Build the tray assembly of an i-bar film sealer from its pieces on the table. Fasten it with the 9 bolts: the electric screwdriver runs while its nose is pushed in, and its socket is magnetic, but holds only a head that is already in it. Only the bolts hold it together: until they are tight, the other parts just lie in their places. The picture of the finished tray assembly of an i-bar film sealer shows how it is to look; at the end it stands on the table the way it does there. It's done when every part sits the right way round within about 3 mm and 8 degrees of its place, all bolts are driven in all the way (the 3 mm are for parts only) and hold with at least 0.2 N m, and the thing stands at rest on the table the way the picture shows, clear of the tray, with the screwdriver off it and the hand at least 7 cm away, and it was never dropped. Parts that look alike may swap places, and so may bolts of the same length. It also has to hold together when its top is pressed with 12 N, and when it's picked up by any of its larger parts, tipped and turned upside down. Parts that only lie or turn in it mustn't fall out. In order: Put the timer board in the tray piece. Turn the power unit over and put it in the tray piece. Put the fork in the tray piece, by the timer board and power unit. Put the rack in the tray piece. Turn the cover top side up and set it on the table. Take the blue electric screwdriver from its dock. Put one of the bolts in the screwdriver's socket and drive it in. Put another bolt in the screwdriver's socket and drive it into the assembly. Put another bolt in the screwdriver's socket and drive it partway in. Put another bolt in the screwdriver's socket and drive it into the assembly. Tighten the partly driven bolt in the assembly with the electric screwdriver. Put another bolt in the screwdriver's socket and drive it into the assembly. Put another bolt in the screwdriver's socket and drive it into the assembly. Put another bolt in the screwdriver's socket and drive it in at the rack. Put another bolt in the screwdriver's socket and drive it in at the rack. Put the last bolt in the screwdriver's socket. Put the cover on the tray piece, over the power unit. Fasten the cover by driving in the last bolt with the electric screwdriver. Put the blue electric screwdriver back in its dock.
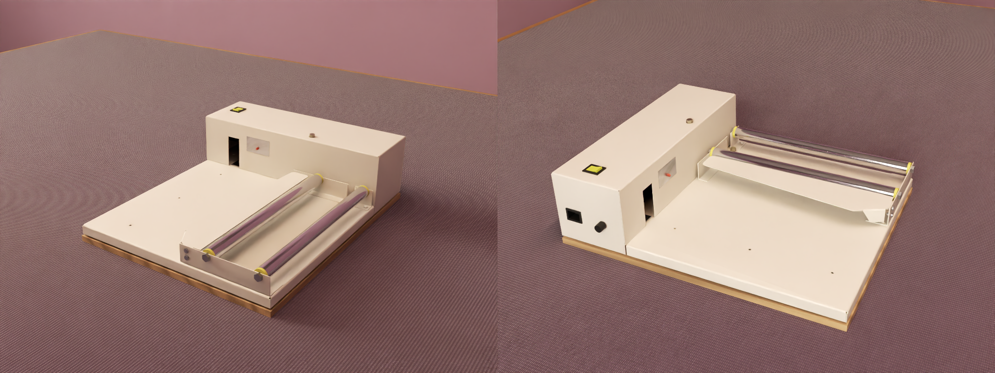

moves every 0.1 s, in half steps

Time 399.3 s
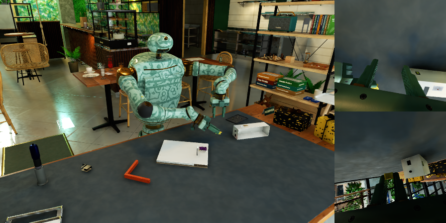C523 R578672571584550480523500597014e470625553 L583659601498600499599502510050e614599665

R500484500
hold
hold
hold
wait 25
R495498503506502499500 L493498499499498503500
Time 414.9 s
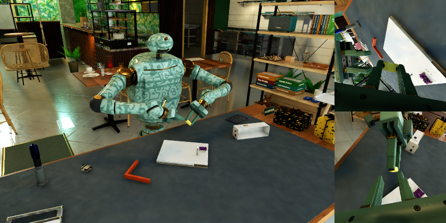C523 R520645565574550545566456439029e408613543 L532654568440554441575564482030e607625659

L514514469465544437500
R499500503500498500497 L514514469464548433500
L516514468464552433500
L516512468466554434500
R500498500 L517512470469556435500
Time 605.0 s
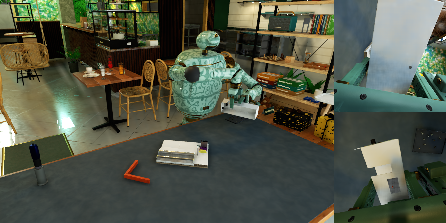C523 R605638601506599514554485583055e535579570 L614642592446518418491402484082e680641701

L495500494
L496500497
hold
hold
L500500500500500500460
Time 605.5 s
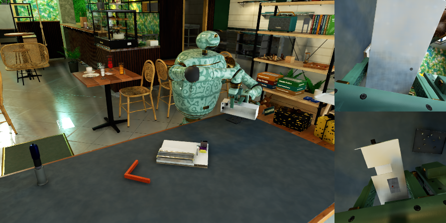C523 R605638601506599514554485583055e535579570 L613643591446518418491402484082e679642700

L500500500500500500460
L498498501500500500460
L499498503500500500490
L499498503500500500490
L498500501500500500490
hold
R500498500
hold
hold
hold
L499498503
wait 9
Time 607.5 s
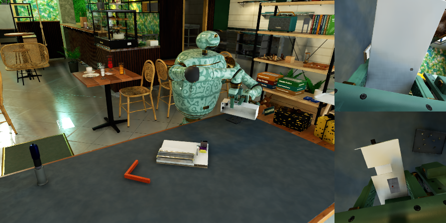C523 R605638601506599514554485583055e535579570 L613643591446518418492402484070e679642700

R500500500500500500514
R500500500500500500510
L500498500500500500500
hold
R498496501
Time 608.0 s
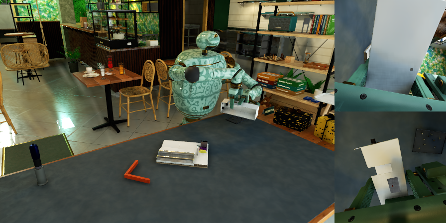C523 R605638601506599514554485583065e535580570 L613643591446518418492402484070e679642700

R498492501
R497484499
R496472495499500498504
R492462493 L498500501501500497500
R490454489 L497504499504500494500
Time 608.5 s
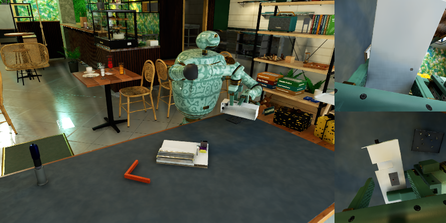C523 R604632600507599514554484583069e533577570 L613643591446519418490402483070e679642700

R482458480498500501500e479468503 L497508493509502487500
R468472471496500502500 L494516487516504477500
R452492461495500503500 L491522482520506468500
R438510454495500503505 L491528477524508462500
R428522450495500503500 L494532478528510458500
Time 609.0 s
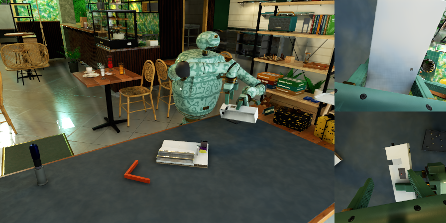C523 R592628590506599510554488583074e522573569 L612650587451546426464412469070e681637688

R424530448494500505500 L495532480530510457500
R423532446494500505497 L493530481530512457500
R423532446493500503500 L494530483531516458500
R423532446493500503500e426520502 L494530483534518459500
R427532444493500503500 L494528483534518459500
